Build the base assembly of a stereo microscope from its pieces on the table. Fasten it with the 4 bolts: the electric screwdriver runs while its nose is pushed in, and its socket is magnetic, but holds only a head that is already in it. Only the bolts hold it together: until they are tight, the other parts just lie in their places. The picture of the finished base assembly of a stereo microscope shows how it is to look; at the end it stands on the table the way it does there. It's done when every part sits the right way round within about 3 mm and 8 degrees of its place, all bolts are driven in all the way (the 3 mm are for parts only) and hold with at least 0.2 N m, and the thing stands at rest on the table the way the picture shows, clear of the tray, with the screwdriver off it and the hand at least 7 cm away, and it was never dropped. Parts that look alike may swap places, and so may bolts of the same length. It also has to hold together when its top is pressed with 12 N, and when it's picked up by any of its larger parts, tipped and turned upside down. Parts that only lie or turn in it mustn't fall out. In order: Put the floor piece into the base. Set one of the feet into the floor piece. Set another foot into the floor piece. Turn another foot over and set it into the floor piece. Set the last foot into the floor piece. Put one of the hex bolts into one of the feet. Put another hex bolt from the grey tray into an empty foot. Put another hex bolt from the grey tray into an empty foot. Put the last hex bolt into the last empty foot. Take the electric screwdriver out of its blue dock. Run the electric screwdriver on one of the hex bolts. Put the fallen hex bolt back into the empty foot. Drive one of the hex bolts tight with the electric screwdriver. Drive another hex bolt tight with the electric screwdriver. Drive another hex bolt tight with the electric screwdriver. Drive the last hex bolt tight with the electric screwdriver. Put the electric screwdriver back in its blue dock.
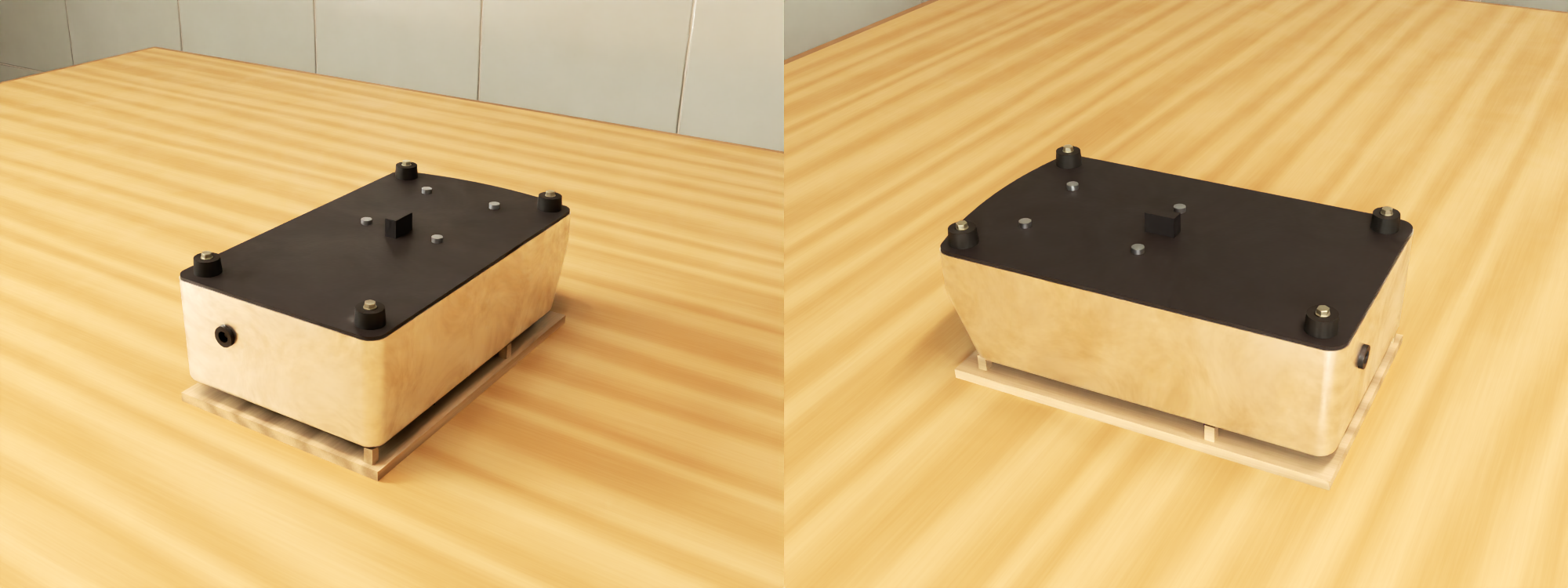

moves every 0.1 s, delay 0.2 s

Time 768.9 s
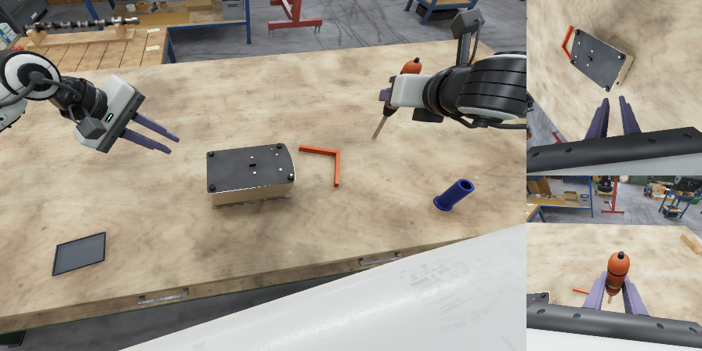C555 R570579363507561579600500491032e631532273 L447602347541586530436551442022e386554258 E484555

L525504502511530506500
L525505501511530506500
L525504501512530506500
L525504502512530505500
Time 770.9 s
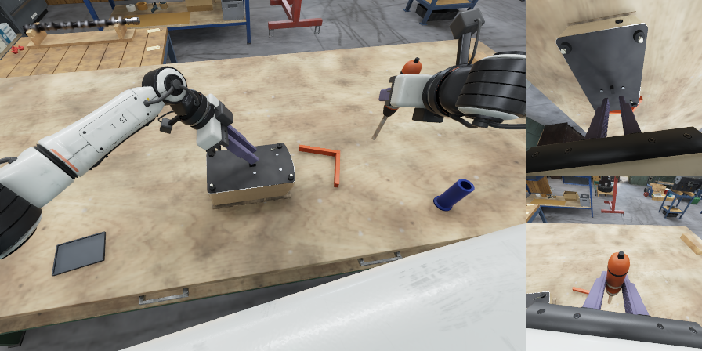C555 R570579363507561579600500491032e631532273 L493617350556582510484499599022e419560278 E484555

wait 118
L500500500500500500496
L500503500
L501509499499501500500
L501512499499501501506
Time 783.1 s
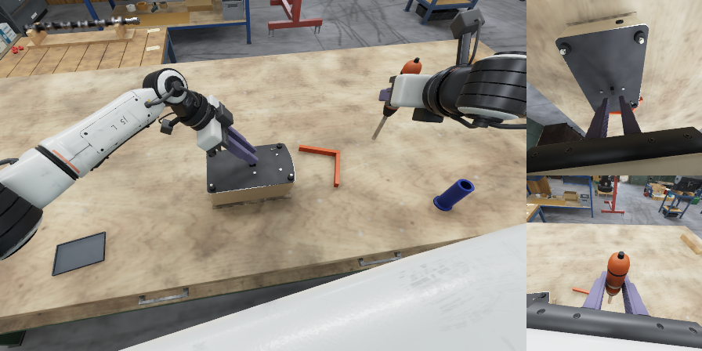C555 R570579363507561579600500491032e631532273 L493618350556582510483499599022e419560278 E484555

L501510499
L501508500
L500507500
L500505500
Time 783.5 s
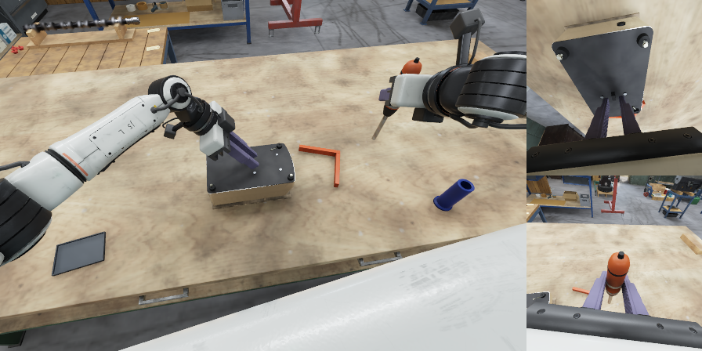C555 R570579362507561579600500491032e631532273 L494622350555583508484500599022e421562278 E484555

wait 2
L499500500500500500482
hold
L500500500
hold
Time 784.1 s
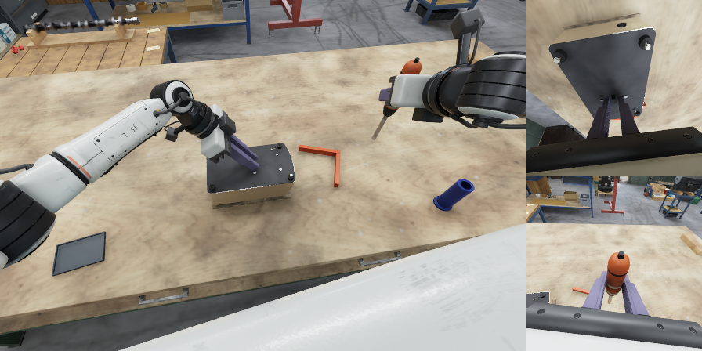C555 R570579363507561579600500491032e631532273 L494624350555583509484500599018e421562278 E484555

hold
hold
hold
hold
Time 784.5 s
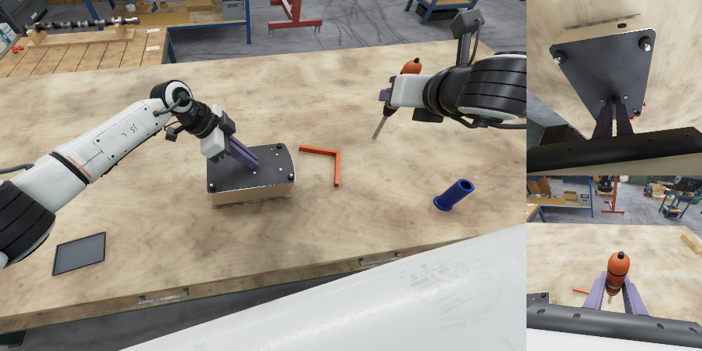C555 R570579363507561579600500491032e631532273 L494624350555583508484500599008e422563278 E484555

hold
hold
hold
hold
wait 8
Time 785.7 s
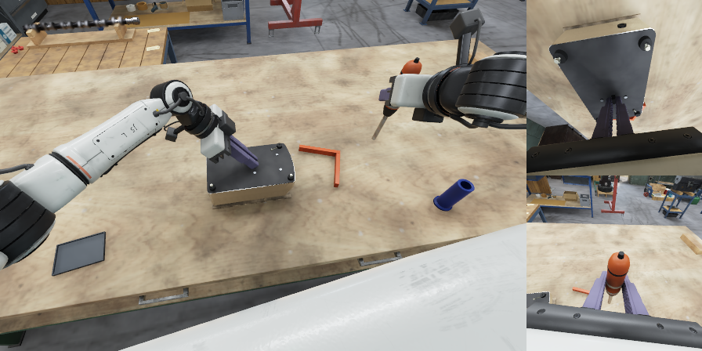C555 R570579363507561579600500491032e631532273 L494624350555583509484500599008e421563278 E484555

hold
hold
hold
hold
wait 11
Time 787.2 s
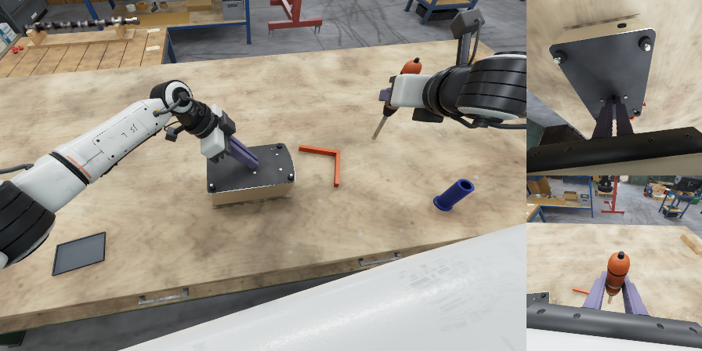C555 R570579363507561579600500491032e631532273 L494624350555583509484500599008e421563278 E484555

hold
hold
hold
hold
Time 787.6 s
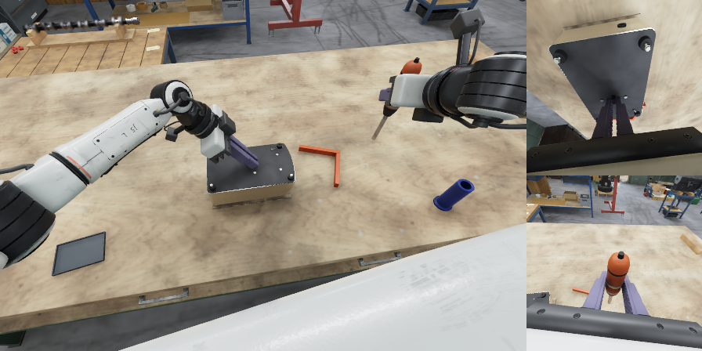C555 R570579363507561579600500491032e631532273 L494624350555583509484500599008e421563278 E484555

hold
hold
hold
hold
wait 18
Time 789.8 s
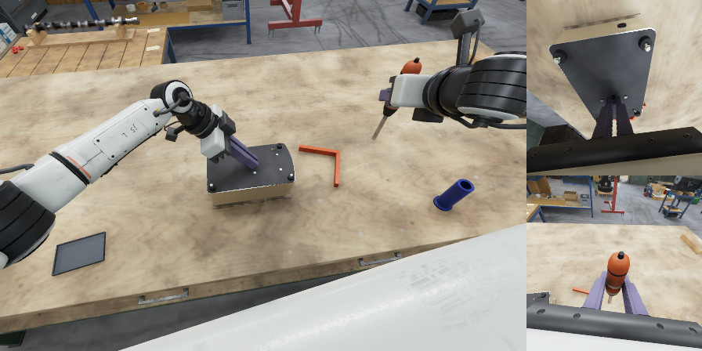C555 R570579363507561579600500491032e631532273 L494624350555583509484500599008e421563278 E484555

hold
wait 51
L500500500500499499500
hold
hold
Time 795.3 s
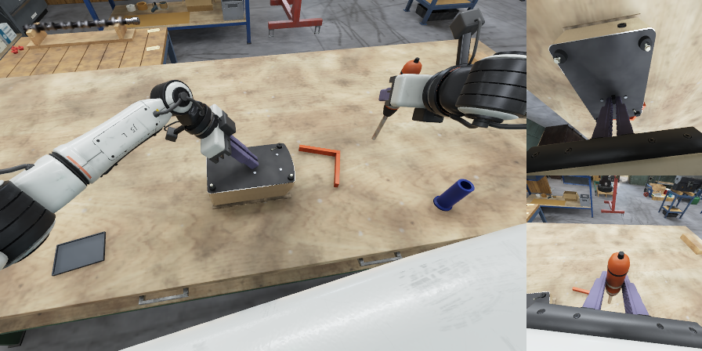C555 R570579363507561579600500491032e631532273 L494624350555583509484500599008e421563278 E484555

hold
hold
hold
hold
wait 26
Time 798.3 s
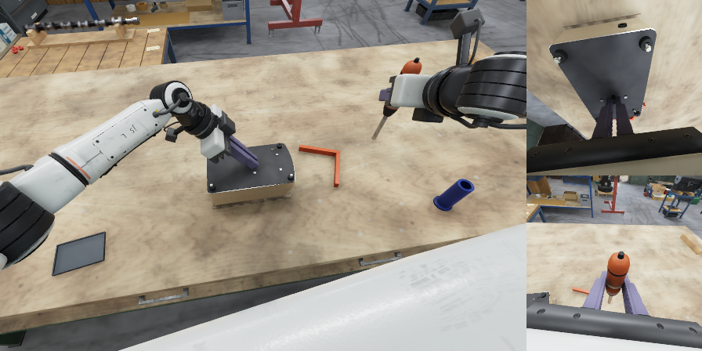C555 R570579363507561579600500491032e631532273 L494624350556583509484500599008e421563278 E484555

hold
hold
hold
hold
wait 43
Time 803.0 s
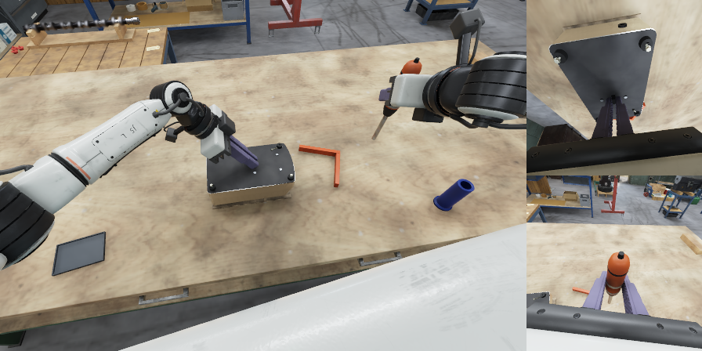C555 R570579363507561579600500491032e631532273 L494624350556583509484500599008e421563278 E484555

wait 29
L500500500500499500500
L501500500
hold
L501500500500499500500
hold
hold
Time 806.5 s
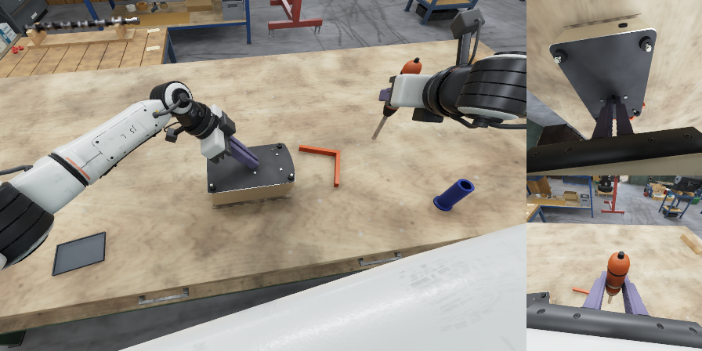C555 R570579363507561579600500491032e631532273 L494624350556583509483500599008e421563278 E484555

hold
hold
hold
hold
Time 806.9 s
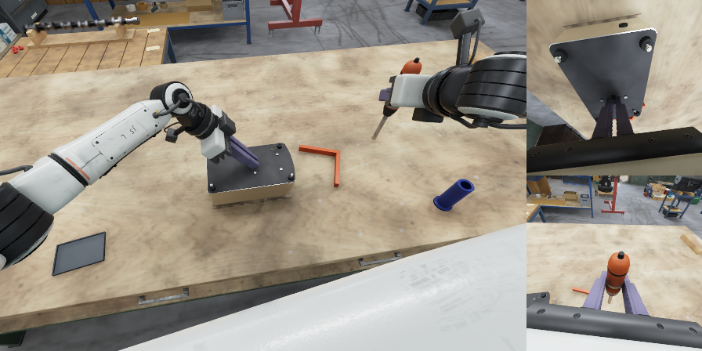C555 R570579363507561579600500491032e631532273 L494624350556583510483500599008e421563278 E484555

hold
hold
hold
hold
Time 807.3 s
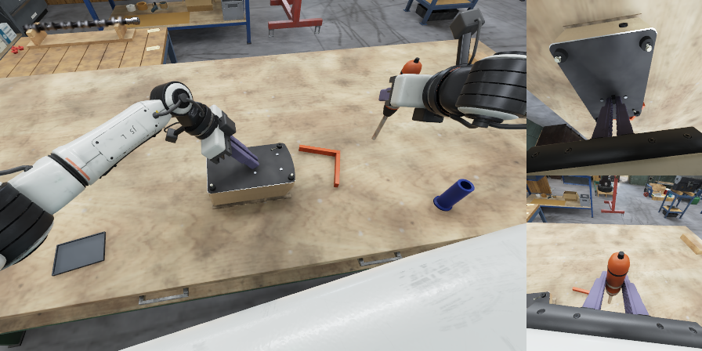C555 R570579363507561579600500491032e631532273 L494624350556583510483500598008e421563278 E484555

hold
hold
hold
hold
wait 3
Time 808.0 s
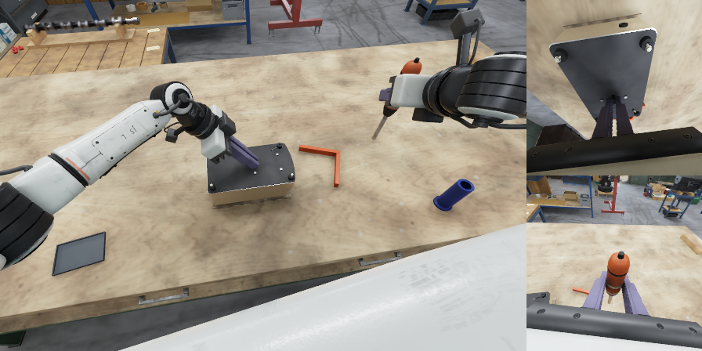C555 R570579363507561579600500491032e631532273 L494624350556583510483500598008e421563278 E484555

hold
hold
hold
hold
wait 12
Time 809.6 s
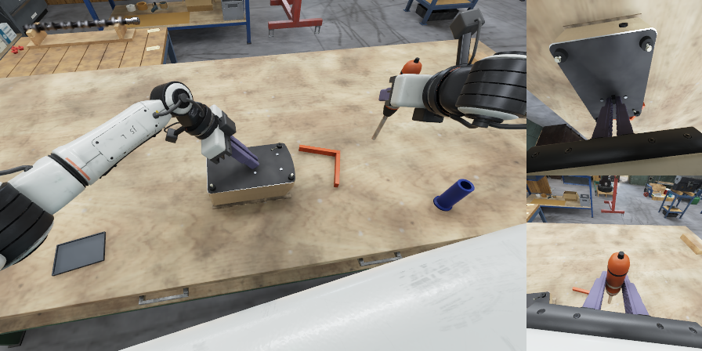C555 R570579363507561579600500491032e631532273 L494624350556583510483500598008e421563278 E484555

hold
hold
hold
hold
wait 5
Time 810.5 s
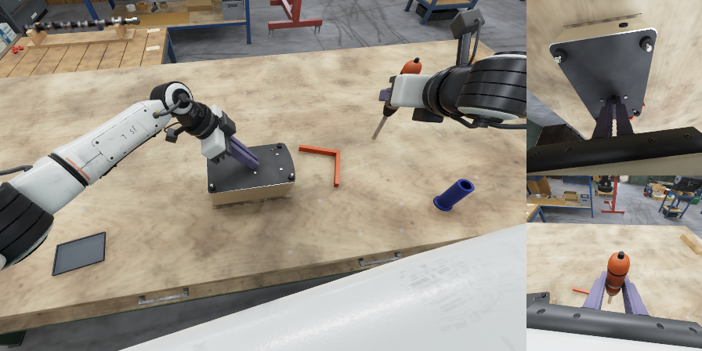C555 R570579363507561579600500491032e631532273 L494624350556583510483500598008e421563278 E484555

hold
hold
hold
hold
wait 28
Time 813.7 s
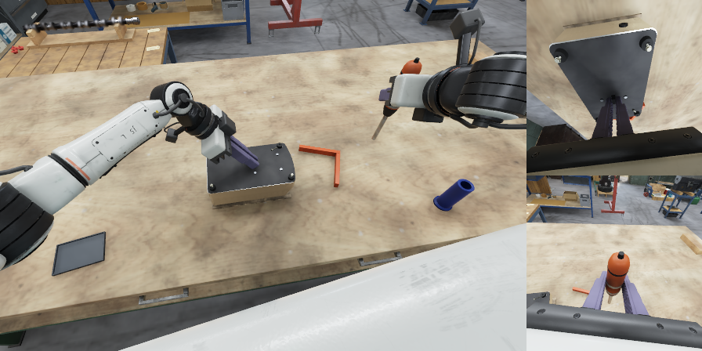C555 R570579363507561579600500491032e631532273 L494624350556583510483500598008e421563278 E484555

hold
hold
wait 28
L500500500500499500514
L500500500500499500510
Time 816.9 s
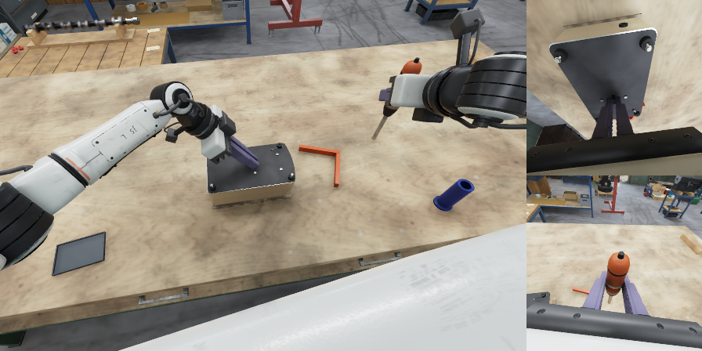C555 R570579363507561579600500491032e631532273 L494624350556583510483500598008e421563278 E484555

hold
hold
hold
hold
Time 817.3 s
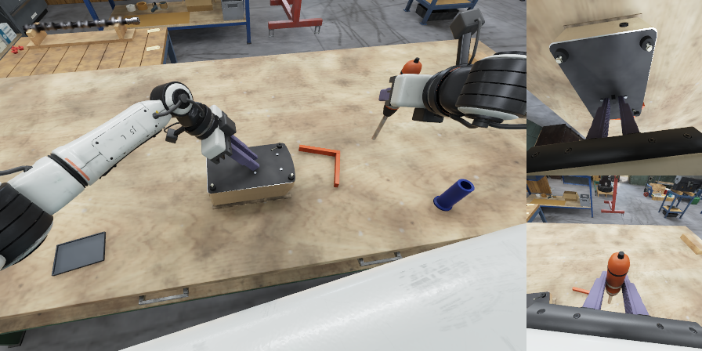C555 R570579363507561579600500491032e631532273 L494624350555583510482500598018e421563278 E484555

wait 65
L500493501
L502485502500499499500
L507485507501494498500
L513492514502489496500
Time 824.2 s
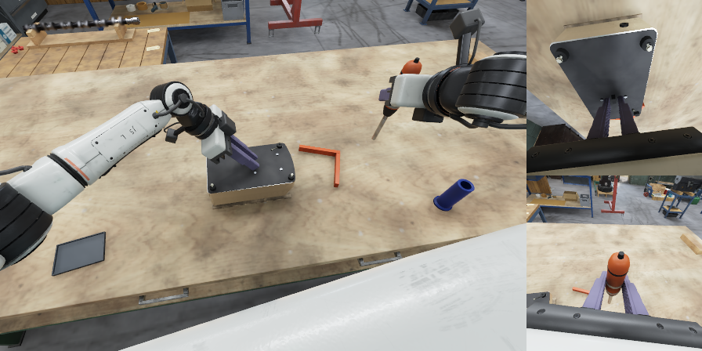C555 R570579363507561579600500491032e631532273 L494623350555583510482500598018e420562278 E484555

L517498518503487495500
L517500519503487494500
L517501518503487494500
L516501518503487494500
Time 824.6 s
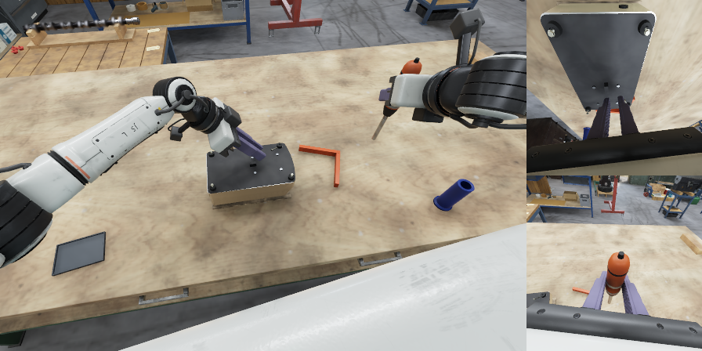C555 R570579363507561579600500491032e631532273 L499619356557579520468499595018e421562278 E484555

L514500514502490495500
L509501510501493496500
L504501505501496497500
L502500502501498498500
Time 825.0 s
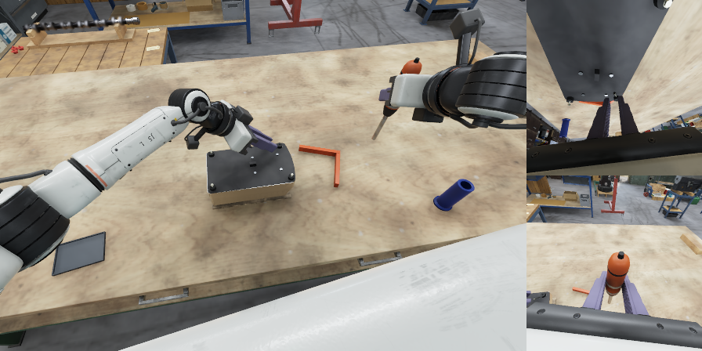C555 R570579363507561579600500491032e631532273 L506619363559574533452500588018e425565278 E484555

hold
hold
hold
L500500500
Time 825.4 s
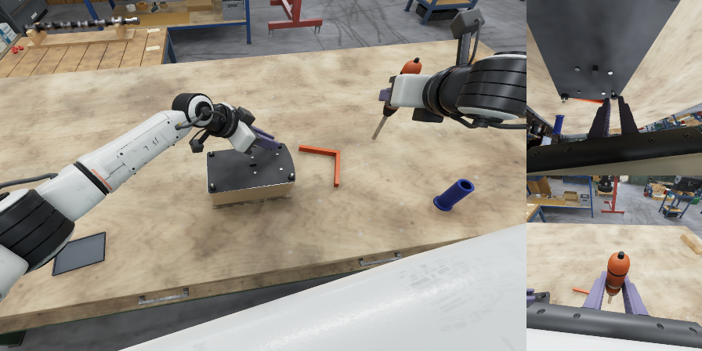C555 R570579363507561579600500491032e631532273 L507620365560571536448500586018e426566278 E484555

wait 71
L500500500500500500493
L500502500
L501503500500499500500
L501504500
L500505500
L500505500
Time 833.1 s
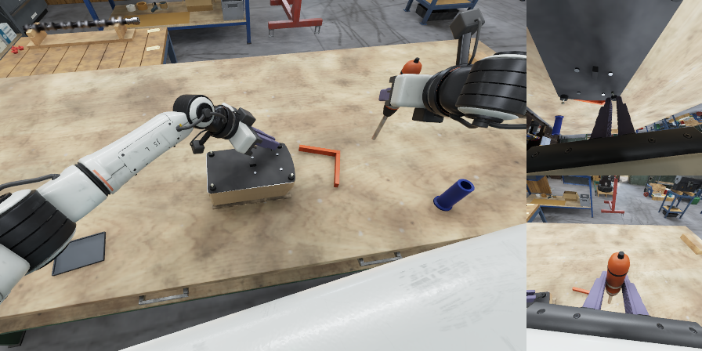C555 R570579363507561579600500491032e631532273 L507621365560571536448500585011e426566278 E484555

L500504499
L500503499
L499503500
L499503500
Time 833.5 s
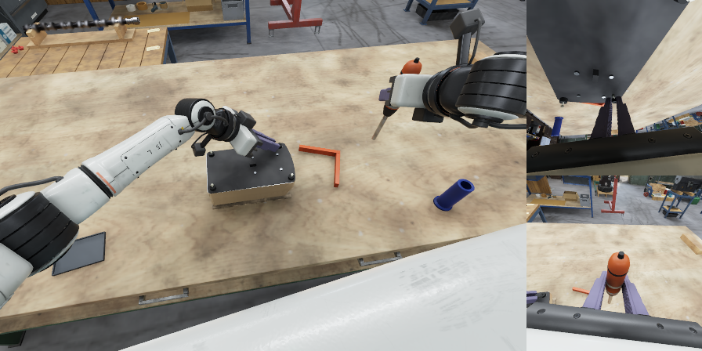C555 R570579363507561579600500491032e631532273 L507623365560571536448500585011e427567277 E484555

L500502500500499500500
L500501500
L500502500
hold
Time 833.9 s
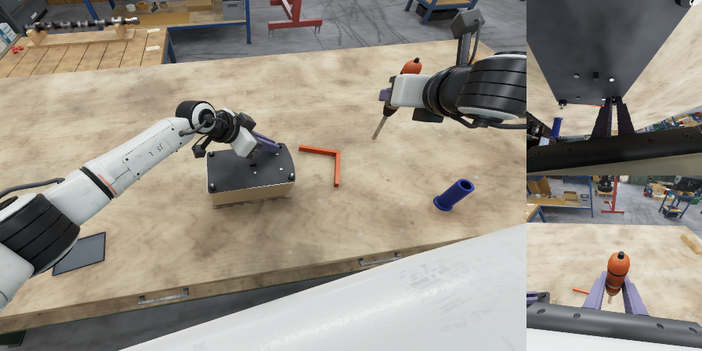C555 R570579363507561579600500491032e631532273 L507624365560571537447500585011e427568277 E484555

L500501499
L500500500
hold
hold
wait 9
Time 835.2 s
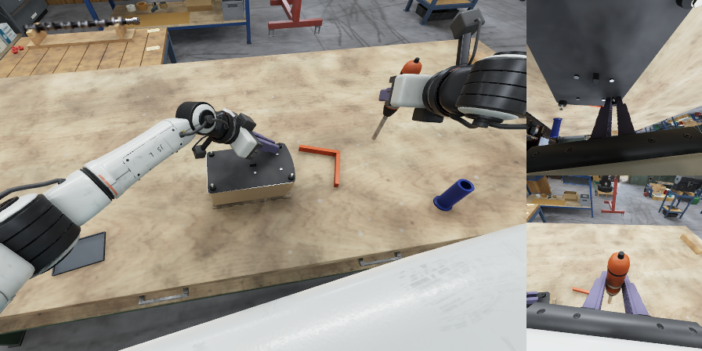C555 R570579363507561579600500491032e631532273 L507624365559571537447500585011e427568277 E484555

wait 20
L500500500500500500489
hold
hold
hold
